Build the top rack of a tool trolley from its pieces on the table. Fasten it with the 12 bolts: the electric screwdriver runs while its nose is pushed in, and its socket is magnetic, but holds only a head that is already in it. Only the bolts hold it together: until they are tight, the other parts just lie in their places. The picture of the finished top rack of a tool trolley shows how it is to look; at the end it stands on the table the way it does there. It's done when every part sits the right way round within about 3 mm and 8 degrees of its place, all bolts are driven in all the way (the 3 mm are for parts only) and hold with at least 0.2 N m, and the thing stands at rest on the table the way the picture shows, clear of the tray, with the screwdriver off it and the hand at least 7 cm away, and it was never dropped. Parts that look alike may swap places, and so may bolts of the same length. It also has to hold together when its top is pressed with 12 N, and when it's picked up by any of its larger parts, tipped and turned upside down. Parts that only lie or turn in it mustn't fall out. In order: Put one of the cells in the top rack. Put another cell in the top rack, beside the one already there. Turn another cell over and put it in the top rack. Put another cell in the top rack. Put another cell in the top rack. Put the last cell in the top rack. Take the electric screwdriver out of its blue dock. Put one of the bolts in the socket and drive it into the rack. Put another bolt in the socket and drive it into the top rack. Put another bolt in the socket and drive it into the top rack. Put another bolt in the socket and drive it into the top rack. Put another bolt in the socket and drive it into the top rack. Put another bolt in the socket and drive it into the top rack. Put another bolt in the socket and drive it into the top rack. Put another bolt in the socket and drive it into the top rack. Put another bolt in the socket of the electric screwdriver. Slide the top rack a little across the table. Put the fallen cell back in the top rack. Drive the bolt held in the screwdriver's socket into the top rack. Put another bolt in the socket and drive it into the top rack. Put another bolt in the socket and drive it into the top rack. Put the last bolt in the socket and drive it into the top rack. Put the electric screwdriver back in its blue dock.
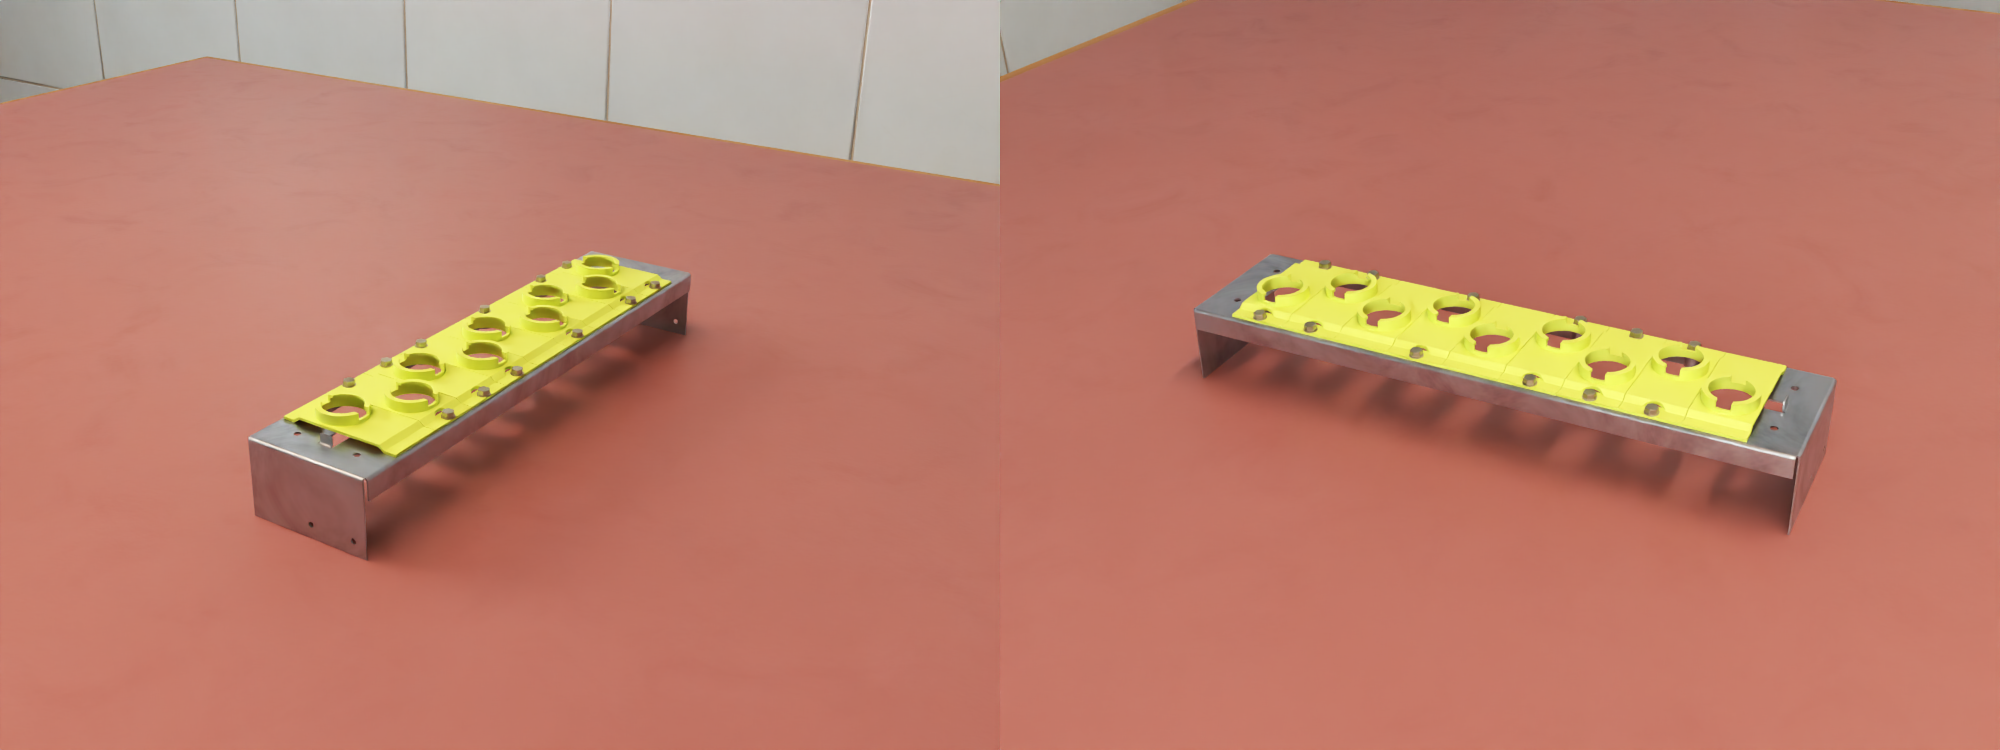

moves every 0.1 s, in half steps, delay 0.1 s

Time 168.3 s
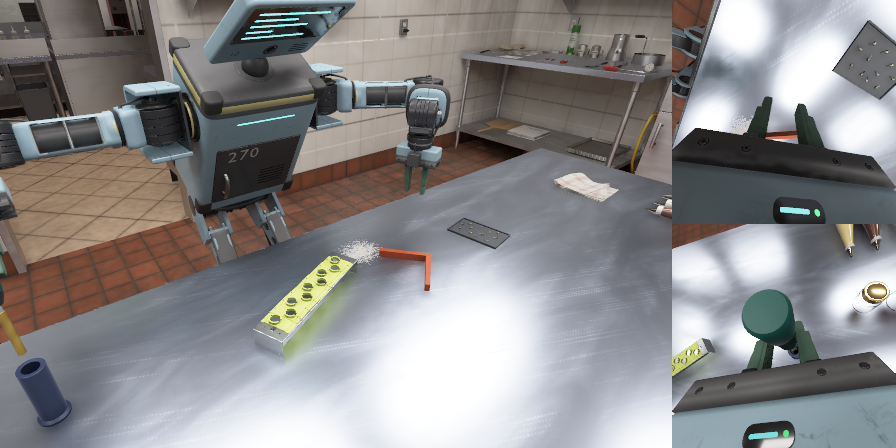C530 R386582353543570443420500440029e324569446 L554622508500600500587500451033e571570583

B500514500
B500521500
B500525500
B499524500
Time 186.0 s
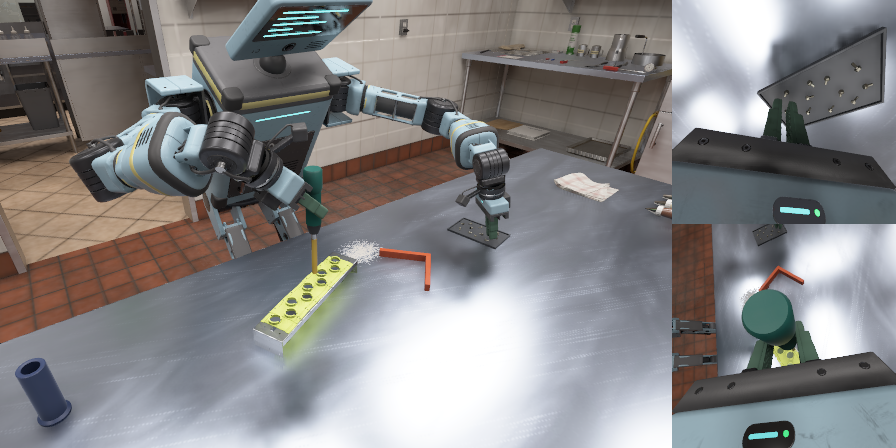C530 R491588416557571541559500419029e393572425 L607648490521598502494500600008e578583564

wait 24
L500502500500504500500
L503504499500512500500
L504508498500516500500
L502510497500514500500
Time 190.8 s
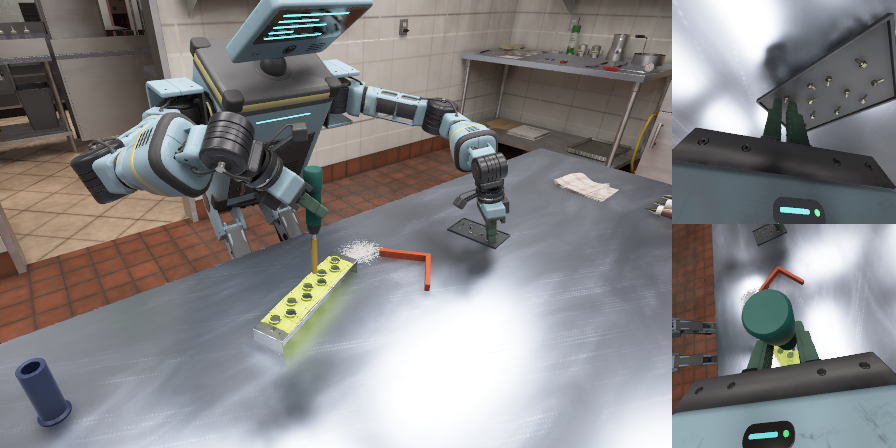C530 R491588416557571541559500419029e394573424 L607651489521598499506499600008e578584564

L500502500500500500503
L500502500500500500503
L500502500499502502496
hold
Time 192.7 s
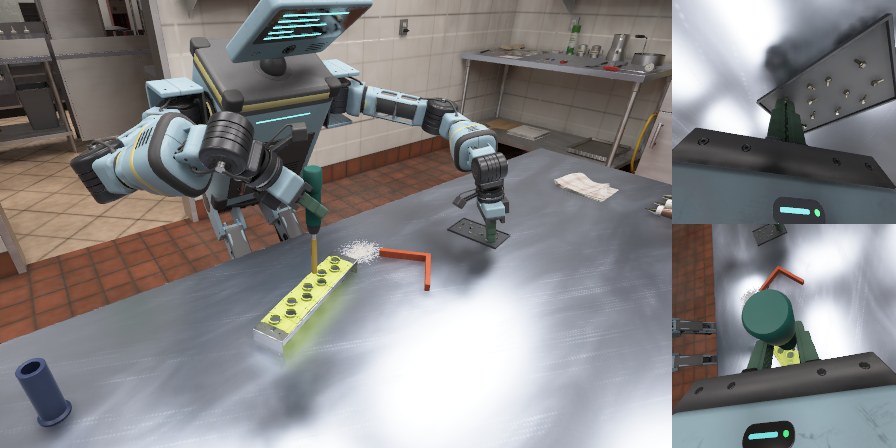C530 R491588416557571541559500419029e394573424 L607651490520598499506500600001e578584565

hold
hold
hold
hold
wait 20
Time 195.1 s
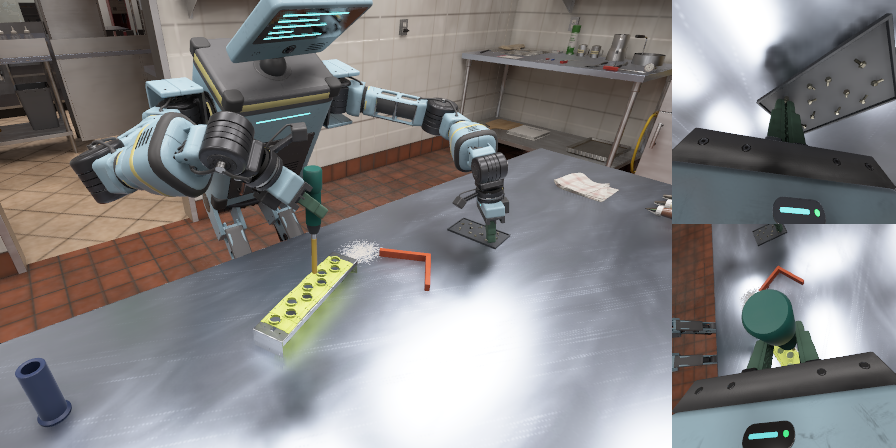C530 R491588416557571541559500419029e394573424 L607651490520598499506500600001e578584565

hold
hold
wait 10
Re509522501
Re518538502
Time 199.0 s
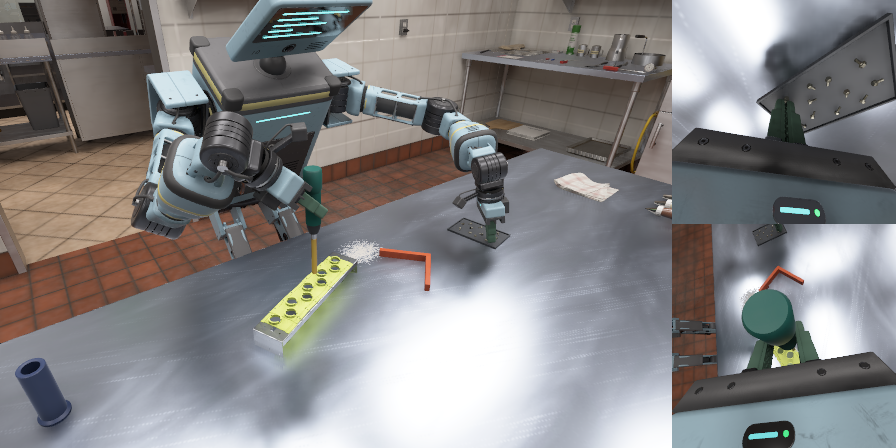C530 R491588416557571541559500419029e411596430 L607651490520598499506500600001e578583564

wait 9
R499498502 L500500500
R497500508 L500492500
R492504516e481506499 L497480501
R486506529e465508498 L496466499500504500500
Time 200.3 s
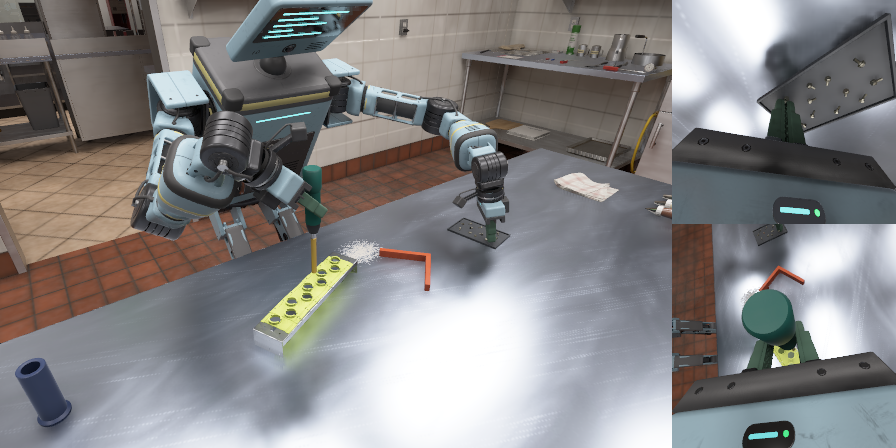C530 R491588417557571541559500419029e411597430 L607650490520598499506500600001e578583565

R482508538e456508497 L491458496500512500500
R482514541e455510499 L479462491501526503500
R484518535 L468470486501538503500
R491514521 L458482479498552503500
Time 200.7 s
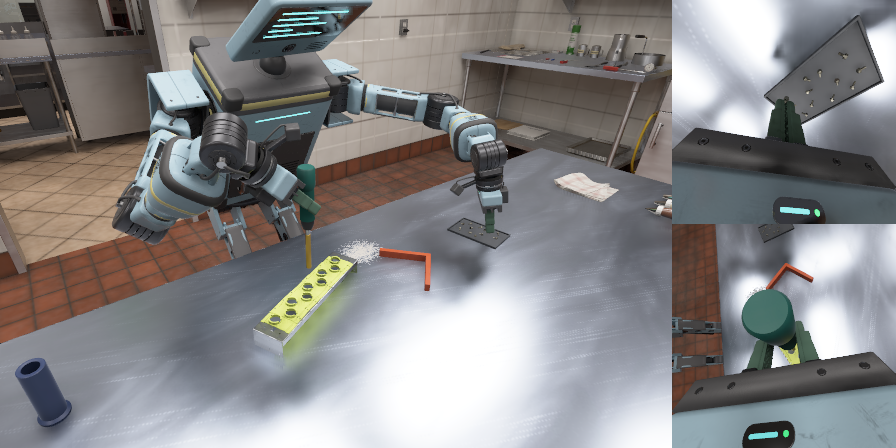C530 R487591425557571541558500419029e402599429 L603642488519598496521500598001e579580566

R497508508 L451490477498562503500
R499502502 L448494477499566502500
L445494478497568501500
L445496475494568498500e501498506
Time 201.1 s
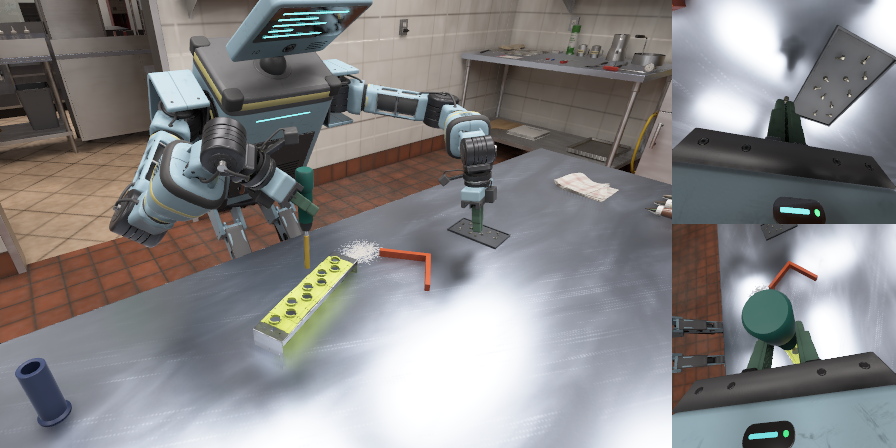C530 R486593427557571541559500419029e400601430 L593639483513598487563502578001e579580567

L445496475493568496500
R500500500 L445494475493568496500
L445494475492566494500
L448494477491564492500
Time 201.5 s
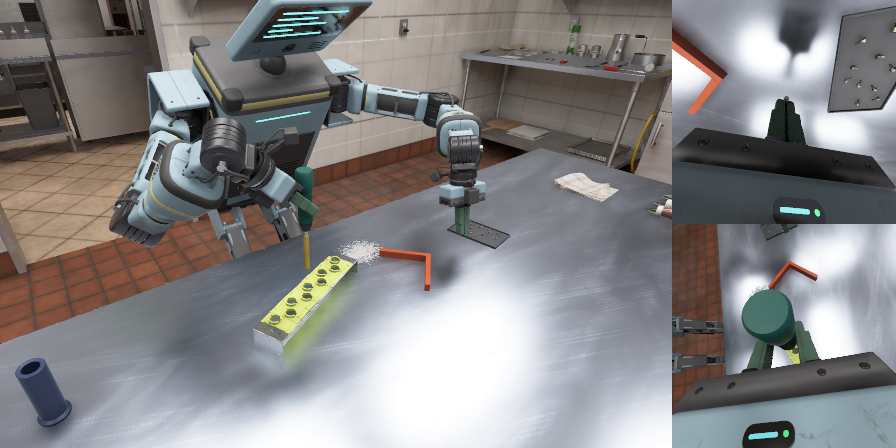C530 R486593427557571541559500419029e400601430 L580638478507597477593502536001e580580568

L450496478491562492500e499498497
L448496477489562491500
L448494477487564487500
L447494479487564484500
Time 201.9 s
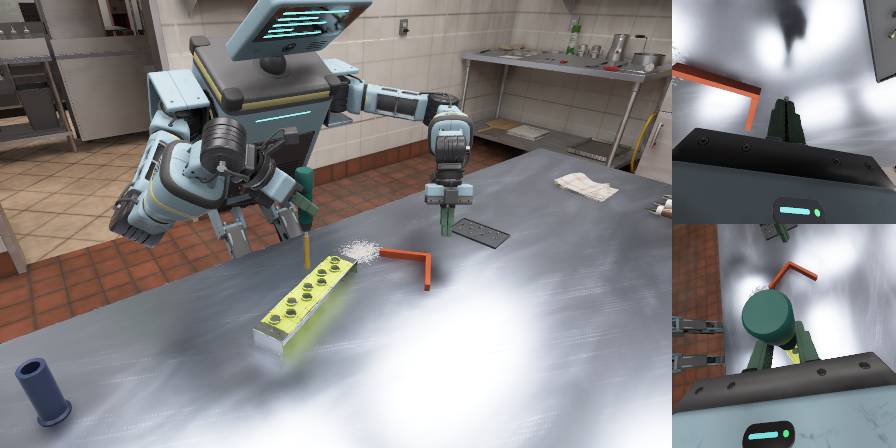C530 R486593427557571541559500419029e400601430 L569637473500595467599495488001e579580567

L446492476485564483500
L446492476485564483500e498498492
L448494477483562482500
L446494476481562478500
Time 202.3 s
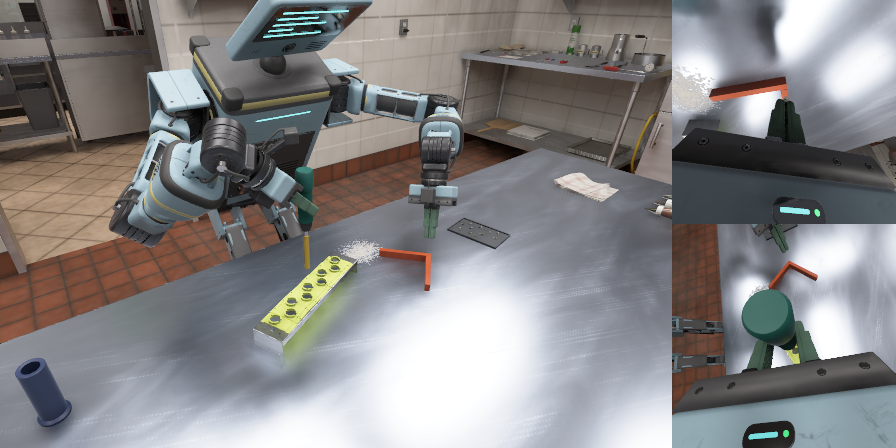C530 R486593427557571541559500419029e400601430 L557635468494591458580479444001e579581566

L445494478481560478500
L445492478479560477500
L448492477479558474500e497498486
L448494477479556474500
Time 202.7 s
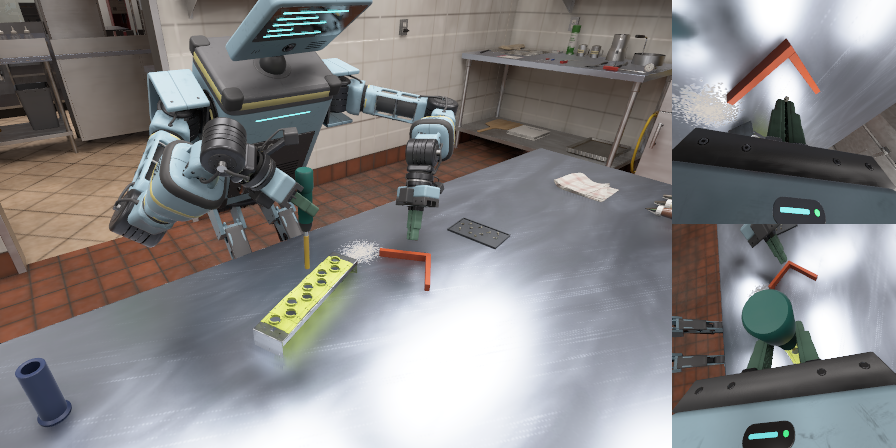C530 R486593427557571541559500419029e400601430 L545634463488585449542457420001e578582564

L450494478479554474500
L450494478478552471500
L448494477475552469500
L446492476473554468500
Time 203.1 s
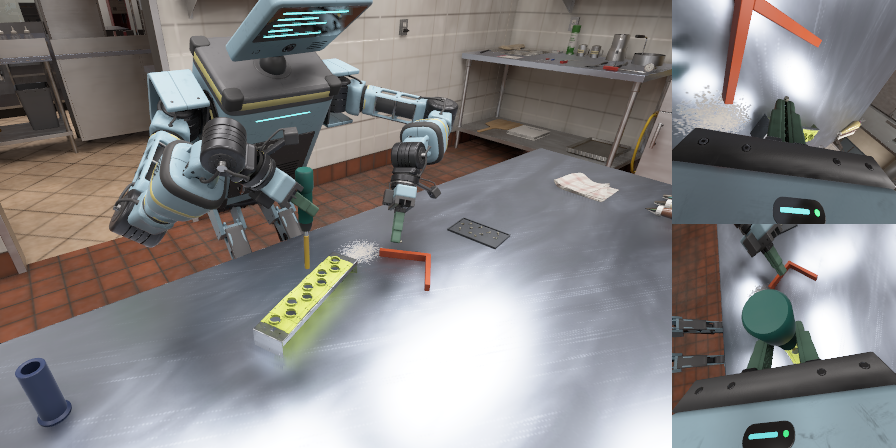C530 R486593427557571541559500419029e400601430 L534633458483579441497440420001e577582560

L445492478473552465500e492494476
L445492478473550465500
L445490478471550464500
L448492477470548463500
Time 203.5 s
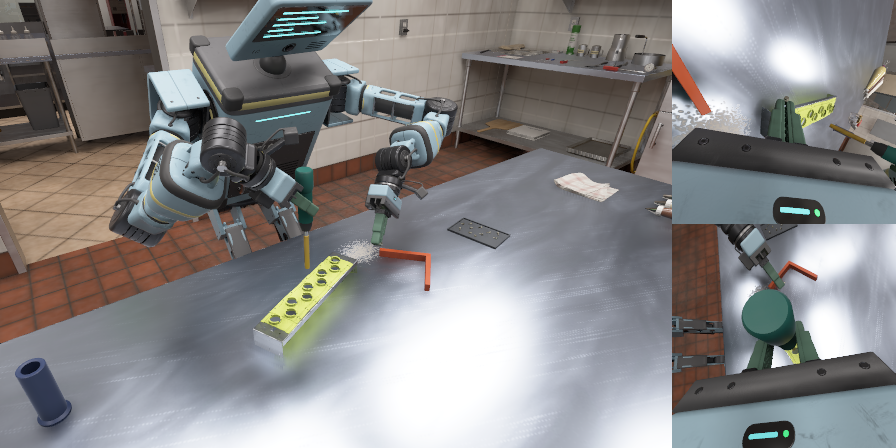C530 R486593427557571541559500419029e400601430 L521631453478571433452432444001e575582555

L448492477471546461500
L450492478472542462500
L451490479472540462500
L450490481469540460500
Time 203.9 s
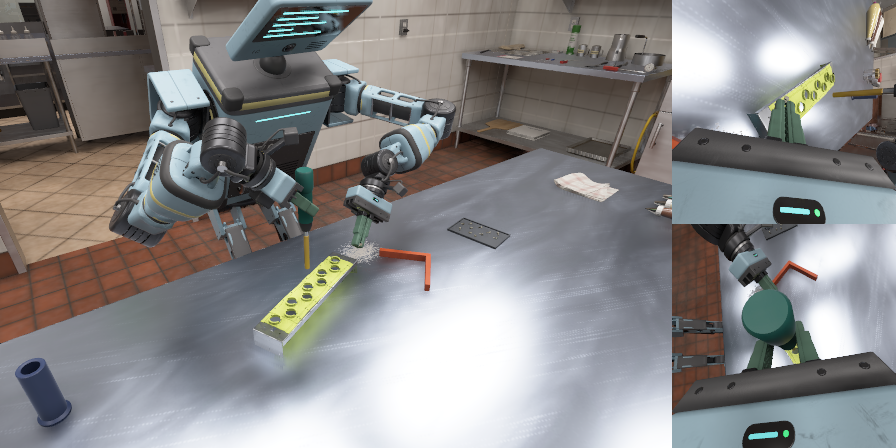C530 R486593427557571541559500419029e400601430 L510629448473562427420443481001e573581548

L448492480467540459500
L447492479467540456500
L446492476467538456500
L450498474469532460500
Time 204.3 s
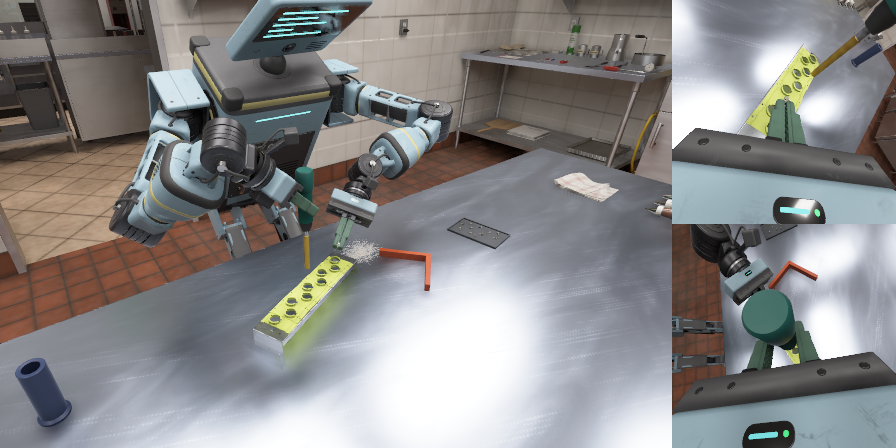C530 R486593427557571541559500419029e400601430 L499627443468553421406473520001e569581541

L457508471473524468500
L465520467483516479500
L472530459489510488500
L477530458
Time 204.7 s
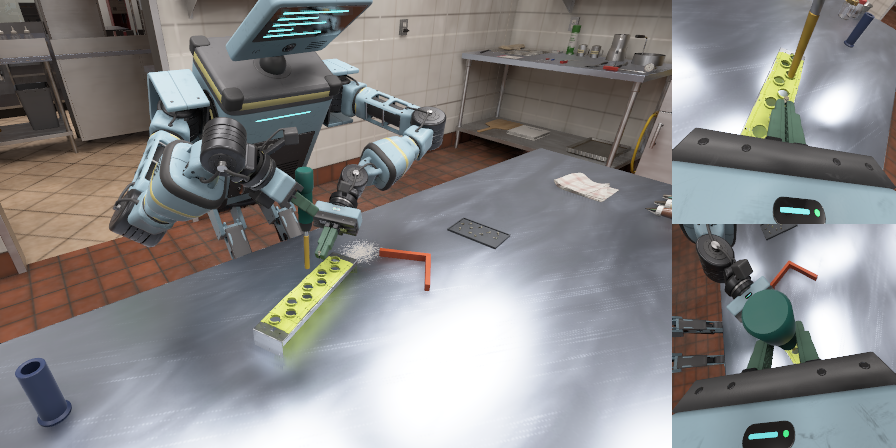C530 R486593427557571541559500419029e400601430 L489630436465546418408498538001e563584533

L482524462
L486514467
L488510471
L492504480
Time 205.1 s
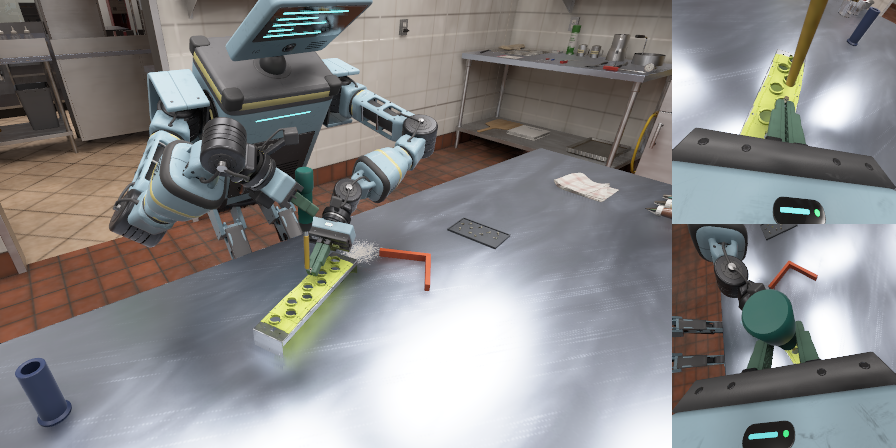C530 R486593427557571541559500419029e400601430 L485635428465545418408500539001e557588527

L493502488
L499500494
hold
hold
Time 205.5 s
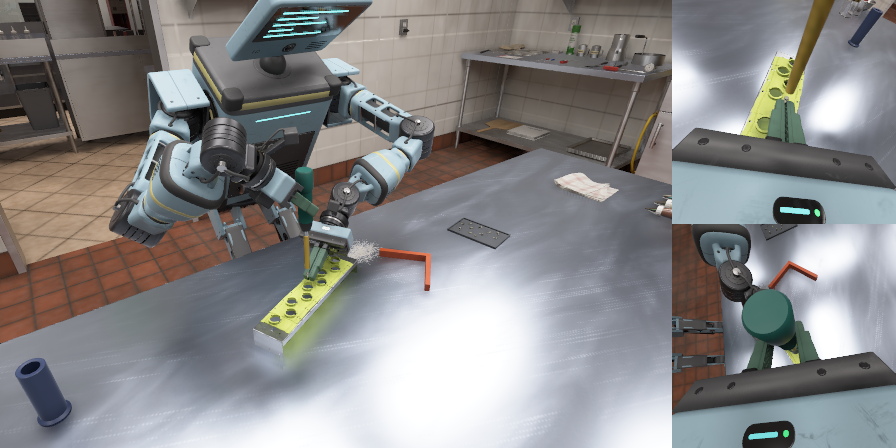C530 R486593427557571541559500419029e400601430 L484635425465545418408499539001e554588525

hold
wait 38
R500500500501506503500 L500502500
R499500497498518506500
R499502497497532512500 L501506498
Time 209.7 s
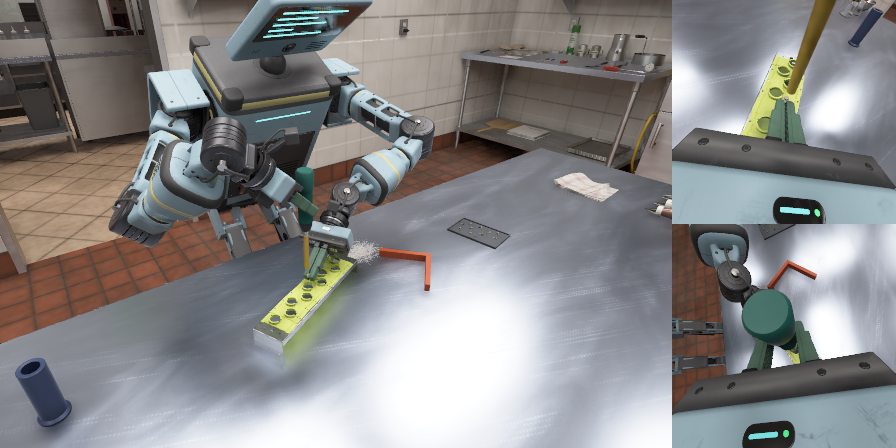C530 R487593427557572539556501417029e400601430 L485635425465545418408499539001e554588525

R501502496496546517500 L499508497
R500502493494556516500 L498510499
R498502492494562513500 L500508500
R500502493494566508500 L500506500
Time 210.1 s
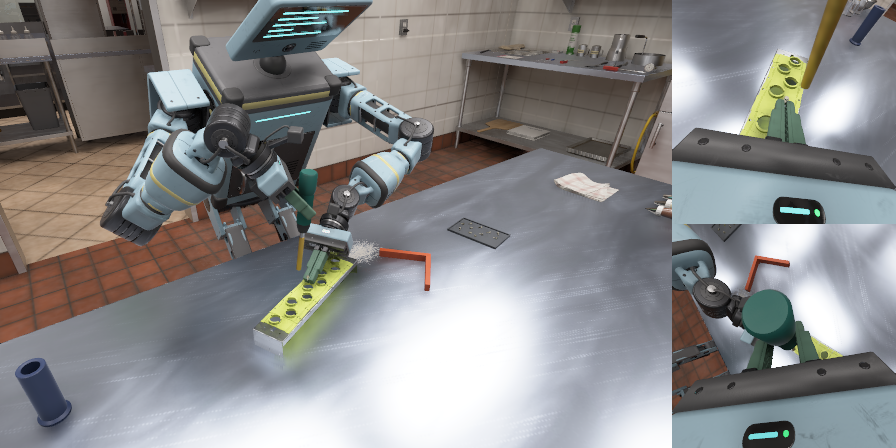C530 R487594425559580514521502402029e396599430 L484637425465545418408499539001e554590524

R500502493495568504500 L502508501501500498500
R500500493495568497500
R500498493492566490500
R499500494493562486500
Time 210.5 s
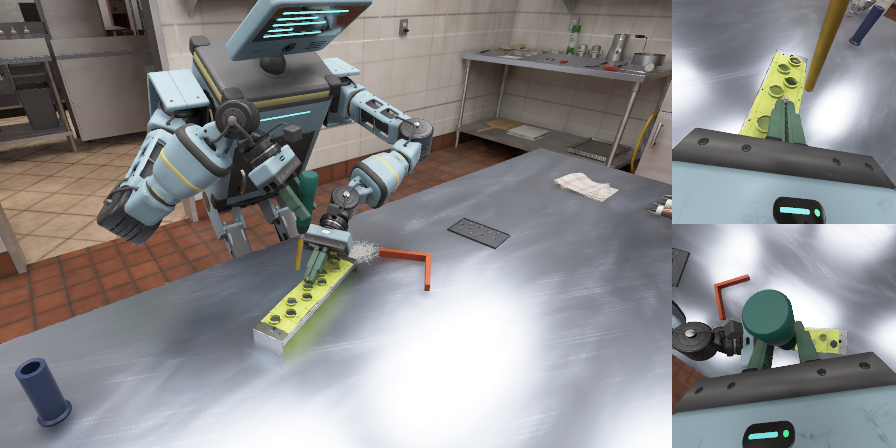C530 R487595424557580481470498405029e395599429 L484637425465545418408500539001e553590524

R497500493494556484500
R499498494496542485500
R499498497496528488500
R498498499497516493500
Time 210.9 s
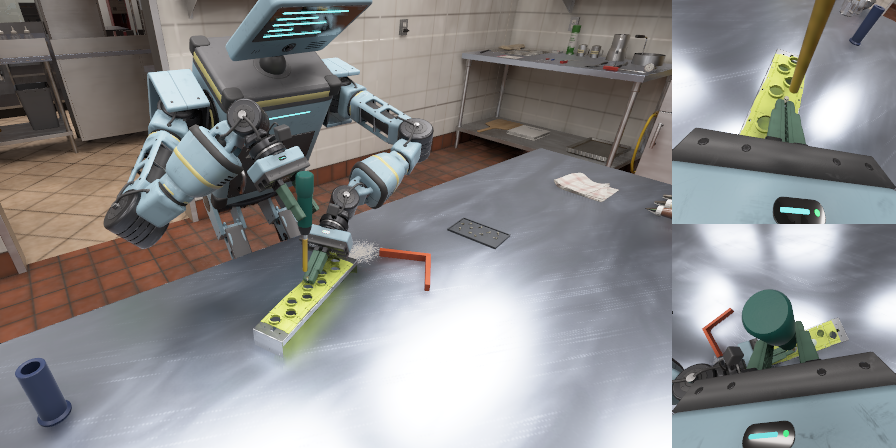C530 R486595423554572456437500422029e397602430 L484637425465545418408500539001e553590524

R500498500499506497500
hold
hold
hold
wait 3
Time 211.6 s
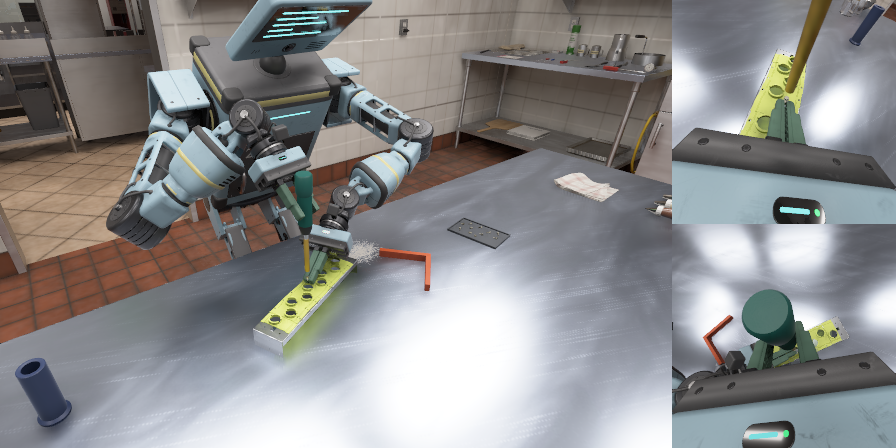C530 R486595423553571453433501425029e398602431 L484637425465545418408500539001e553590524

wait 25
R501500498
R501504498
R500510500
R500514500
R500512500
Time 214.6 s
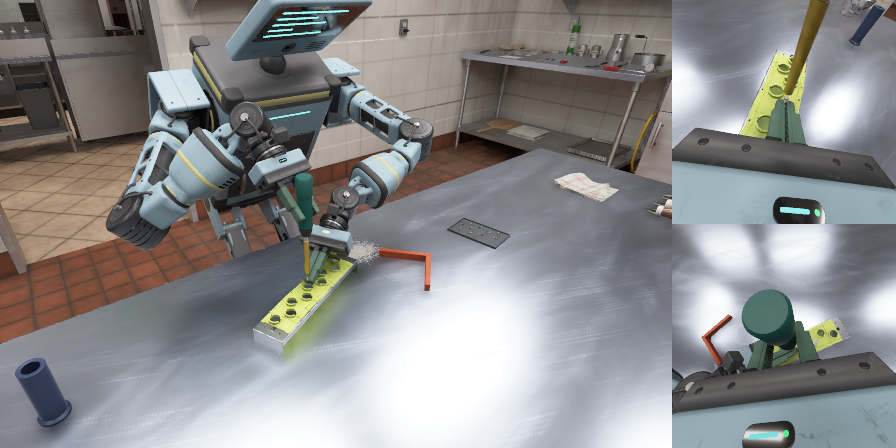C530 R486596422553571453433501425029e398603431 L484637425465545418408500539001e553590525

R500508500 L502506501
R500504500
hold
hold
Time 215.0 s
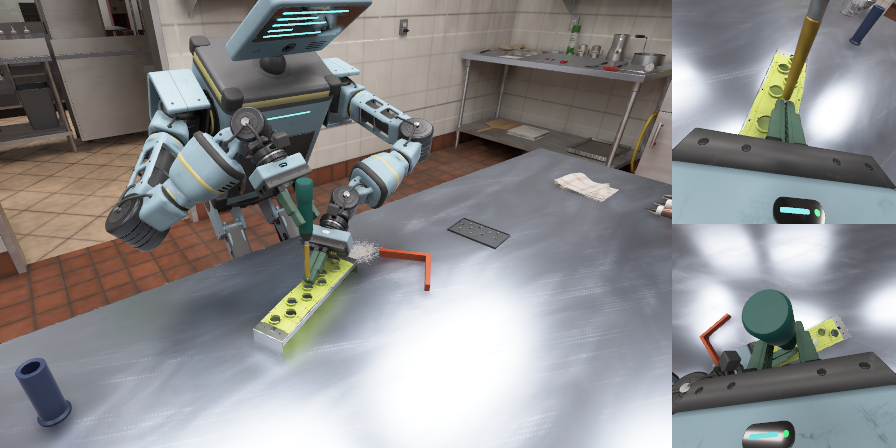C530 R486598422553571453433501425029e397604432 L484637425465545418408500539001e553590524

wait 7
R498500499
hold
R500500500
hold
hold
R501502498
R502502501
R501502503
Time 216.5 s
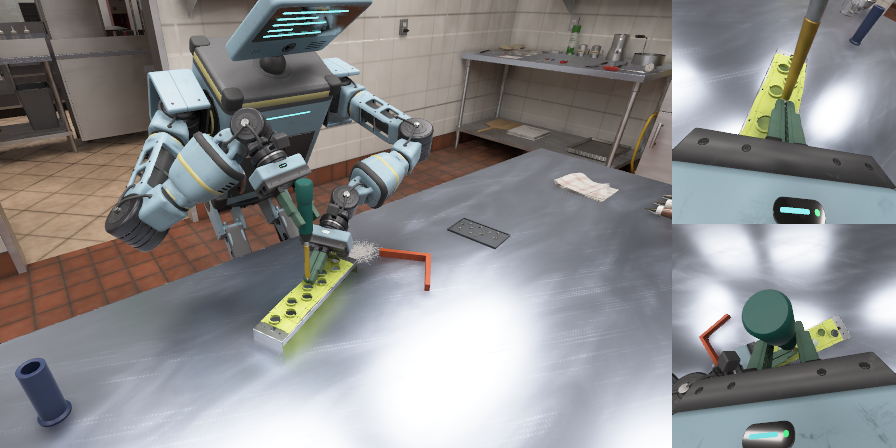C530 R486598422553571453433501425029e397604432 L484637425465545418408500539001e553590524

hold
R497502501
hold
R498502499
